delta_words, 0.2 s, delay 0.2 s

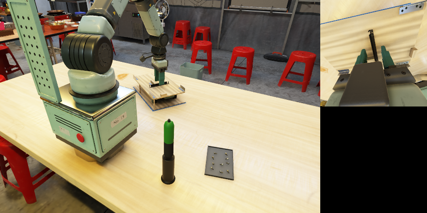R -7 482 1079, 0 100 0, 43 0 -90, 44. Camera 579, 0 51 86, 100 1 0

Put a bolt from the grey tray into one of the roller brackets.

R up 17 near 1 tipaway 0
